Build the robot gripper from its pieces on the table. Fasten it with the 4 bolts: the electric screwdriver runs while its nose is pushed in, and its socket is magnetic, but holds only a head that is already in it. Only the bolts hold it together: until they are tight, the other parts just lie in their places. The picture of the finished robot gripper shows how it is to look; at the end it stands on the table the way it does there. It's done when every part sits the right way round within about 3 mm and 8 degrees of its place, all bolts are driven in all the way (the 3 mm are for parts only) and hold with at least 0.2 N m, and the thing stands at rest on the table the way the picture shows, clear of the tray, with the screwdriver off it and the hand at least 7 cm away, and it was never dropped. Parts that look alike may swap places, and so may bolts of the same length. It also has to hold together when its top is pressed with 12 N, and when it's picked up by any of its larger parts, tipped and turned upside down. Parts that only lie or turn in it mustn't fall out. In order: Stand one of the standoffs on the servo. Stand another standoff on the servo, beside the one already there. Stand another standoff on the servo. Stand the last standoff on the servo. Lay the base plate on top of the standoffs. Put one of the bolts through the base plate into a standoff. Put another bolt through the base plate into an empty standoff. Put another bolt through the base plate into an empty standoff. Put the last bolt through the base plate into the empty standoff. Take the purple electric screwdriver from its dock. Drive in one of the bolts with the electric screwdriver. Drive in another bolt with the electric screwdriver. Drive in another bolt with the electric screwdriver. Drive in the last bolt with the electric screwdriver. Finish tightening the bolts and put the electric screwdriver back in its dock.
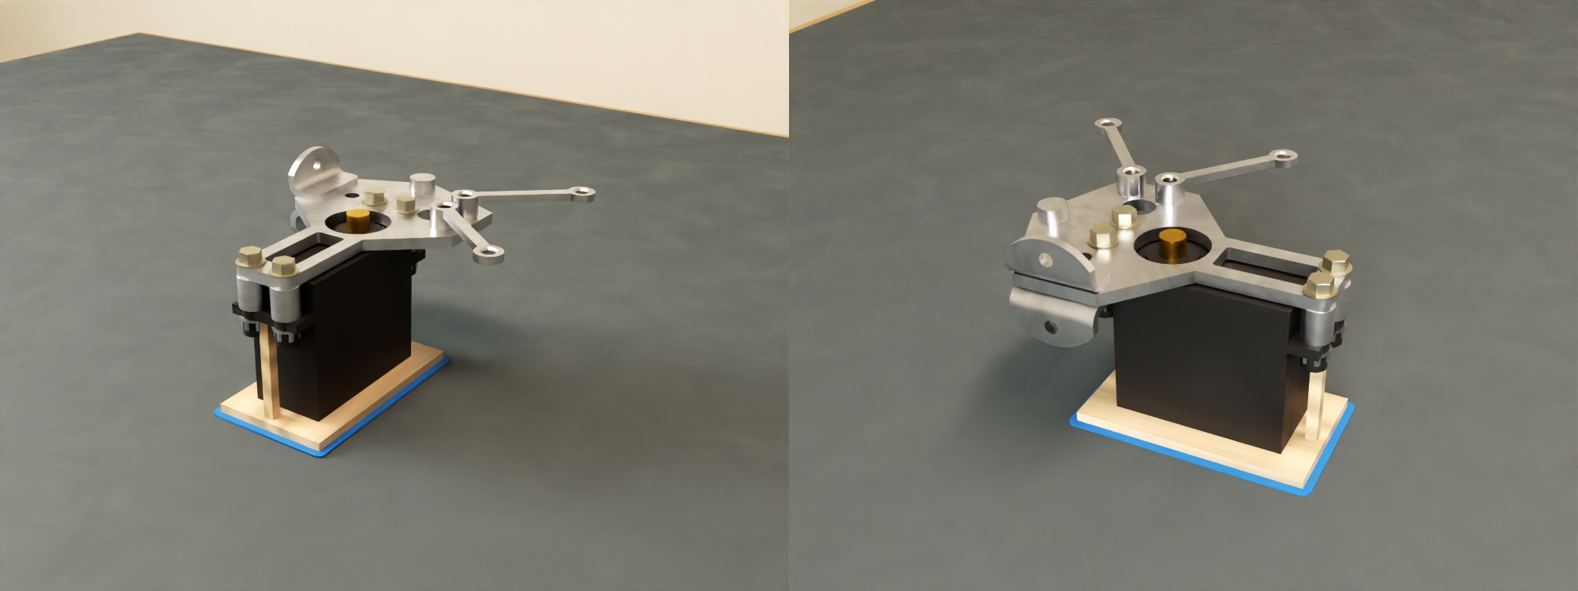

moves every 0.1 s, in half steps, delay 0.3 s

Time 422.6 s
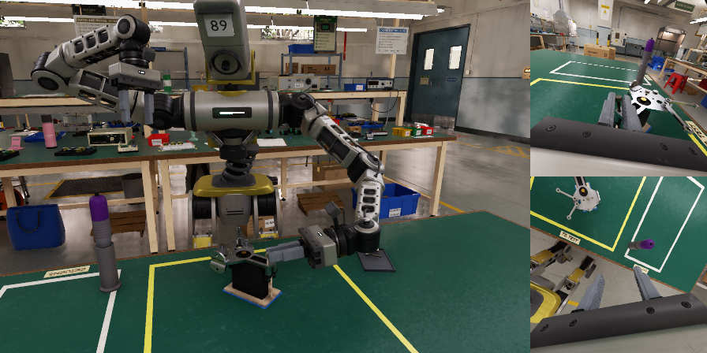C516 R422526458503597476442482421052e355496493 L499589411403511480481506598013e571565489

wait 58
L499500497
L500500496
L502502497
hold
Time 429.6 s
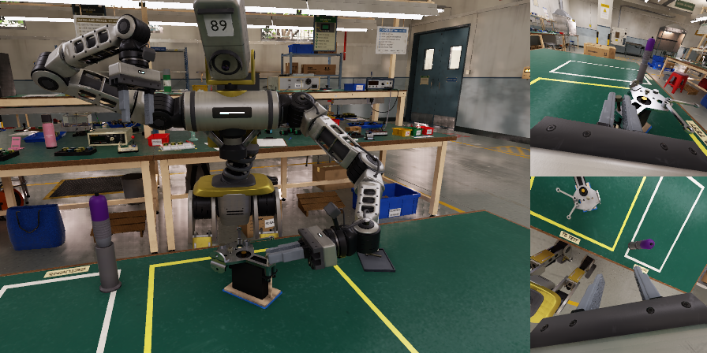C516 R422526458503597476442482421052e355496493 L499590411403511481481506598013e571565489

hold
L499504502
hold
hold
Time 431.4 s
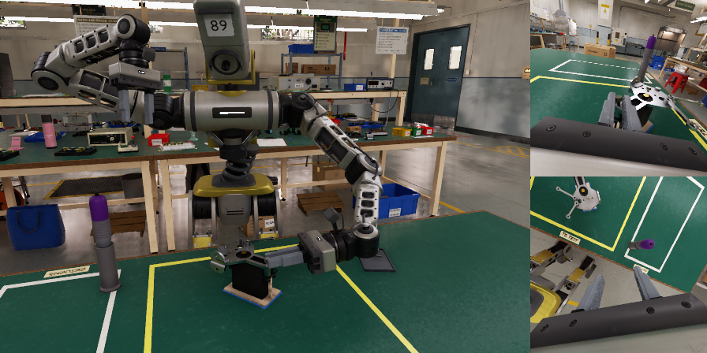C516 R422526458503597476442482421052e355496493 L499592411403511481481506598013e569566489

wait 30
L500502500
hold
L501502498
L501502498500500500515
L501502498500500500504
L500502500
hold
hold
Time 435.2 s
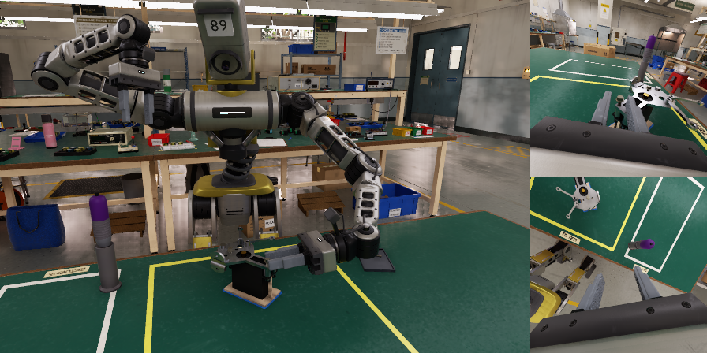C516 R422526458503597476442482421052e355496493 L499593410402511481481506598028e569566488

hold
hold
hold
hold
hold
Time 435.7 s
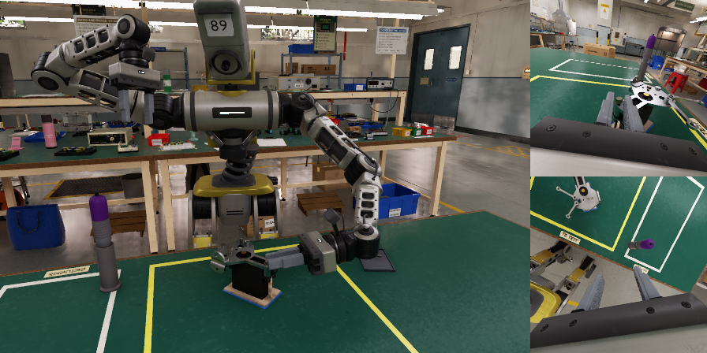C516 R422526458503597476442482421052e355496493 L499593410402511481482506598017e569566488

L502498501
L512494503
L520490505
L521488503
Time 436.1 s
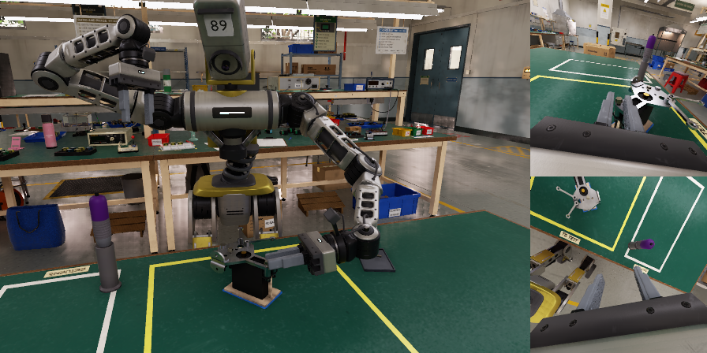C516 R422526458503597476442482421052e355496493 L499593410402511481482506598017e569566488

L517490503
hold
hold
L500500500
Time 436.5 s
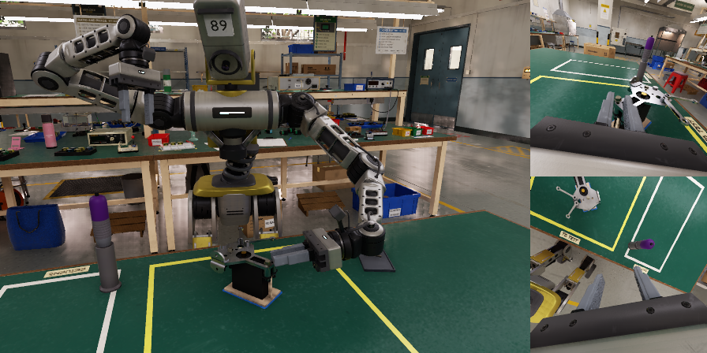C516 R422526458503597476442482421052e355496493 L503591411402511481481506598017e571565490

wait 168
L498502499500502500506
L496502500500506500500
L492504502500510500505
L489504503500512500500
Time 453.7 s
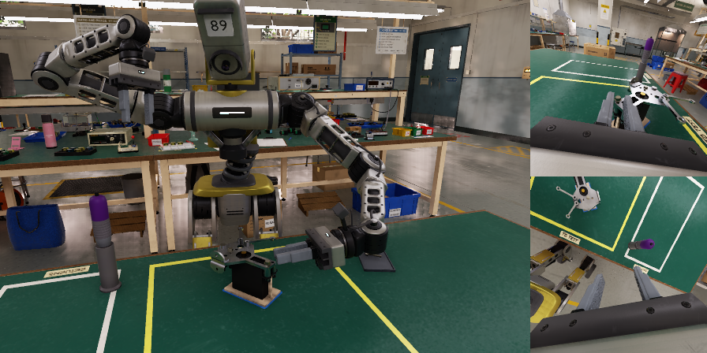C516 R422526458503597476442482421052e355496493 L504590411402511481482506598017e572565490

L487506502500514500500
L487504502500514500500
L486504501500510500500
L484506500
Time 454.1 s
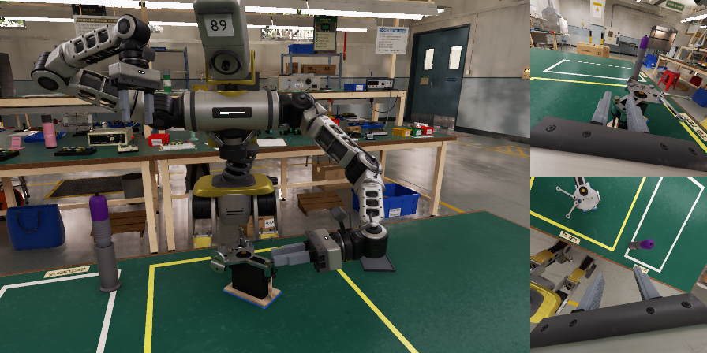C516 R422526458503597476442482421052e355496493 L502591412401511488489506599027e569565487

L486506501
L494504503
L497502505
L500500504
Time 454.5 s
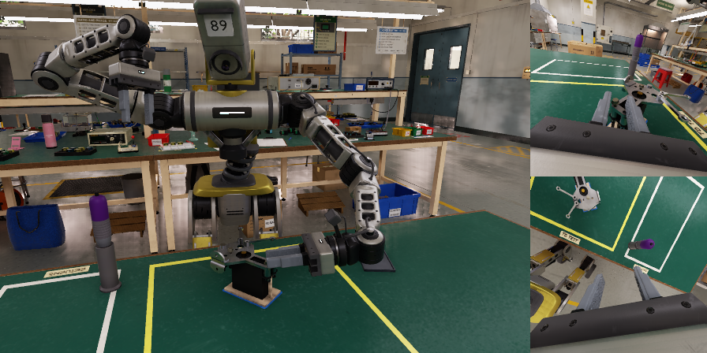C516 R422526458503597476442482421052e355496493 L498592412401511494495506600027e564565483

hold
L501500503
L500500504
L500498504
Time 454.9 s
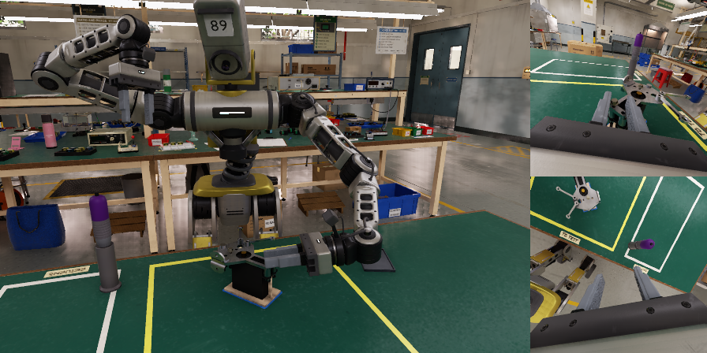C516 R422526458503597476442482421052e355496493 L498593413401511494495506600027e564565484

hold
hold
hold
hold
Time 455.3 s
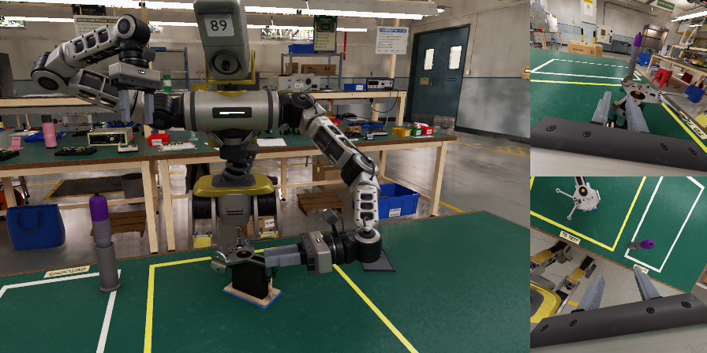C516 R422526458503597476442482421052e355496493 L498592414401511494495506600027e565565484

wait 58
L501500498
L500500496
L505498496
L511496497
L517492498
L516488500
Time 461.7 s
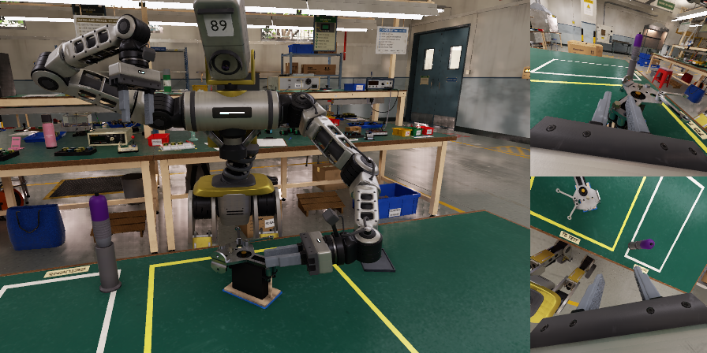C516 R422526458503597476442482421052e355496493 L498592413401511494495506600027e565565484

L513490501
L511492502
L506496501
hold
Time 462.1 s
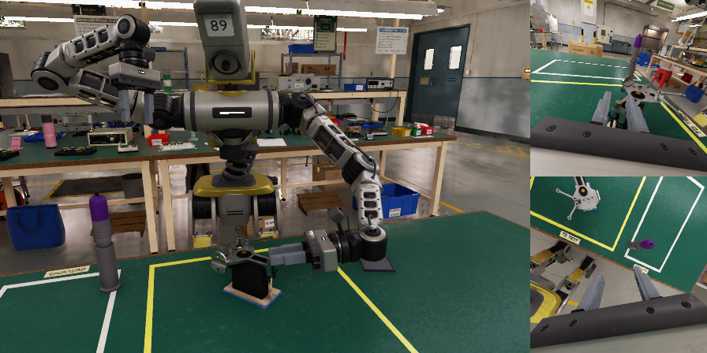C516 R422526458503597476442482421052e355496493 L501591413401511494495506600027e566564484

hold
hold
hold
hold
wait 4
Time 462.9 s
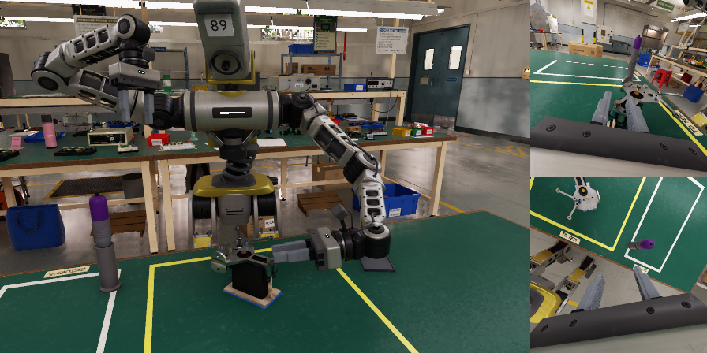C516 R422526458503597476442482421052e355496493 L502590413401511494495506600027e567564485

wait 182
L498502499
L493508496
L485512494
L482512494
L486508496
hold
L499502497
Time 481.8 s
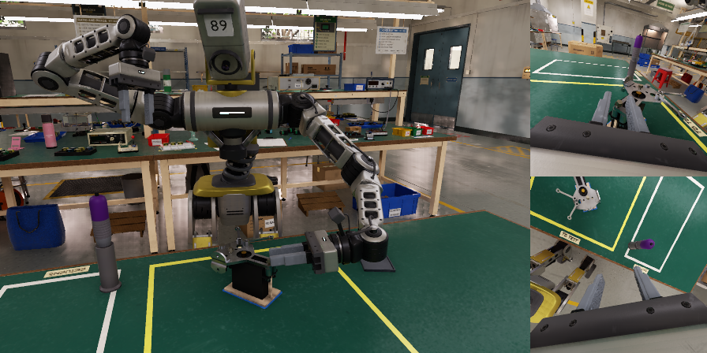C516 R422526458503597476442482421052e355496493 L500592412401511494495506600027e565564484

L499500497
L499498497
L499498497
L500500496
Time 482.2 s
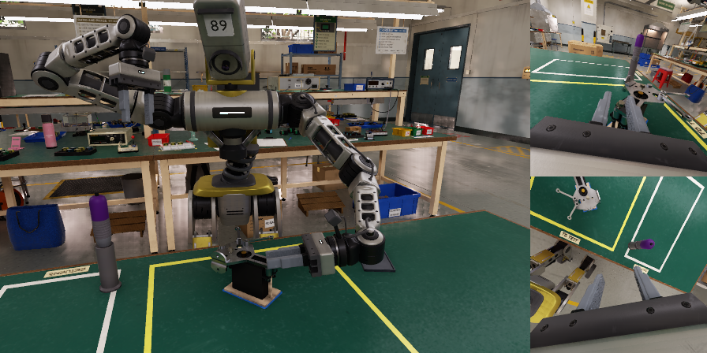C516 R422526458503597476442482421052e355496493 L499592411401511494495506600027e564565483

hold
L499500497
L500498496
hold
